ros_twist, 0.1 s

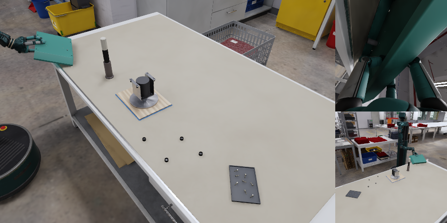R 285 461 101, 78 63 -1, 1 0 100, 0, tips 0 -9 149, 5 3 148, -5 3 148. Base. Camera 1485 -555 813, -28 69 -67, 93 38 1

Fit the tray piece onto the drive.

twist: {linear: {x: 0.026, y: 0.030, z: 0.060}, angular: {x: -0.24, y: 0.32, z: 0.01}}
gripper: {position: 0.031}
thumb: {thumb_x: 0.000, thumb_y: 0.000, thumb_z: 0.000}
index: {index_x: 0.000, index_y: 0.000, index_z: 0.000}
middle: {middle_x: 0.000, middle_y: 0.000, middle_z: 0.000}
cmd_vel: {linear: {x: 0.000, y: 0.000}, angular: {z: 0.00}}
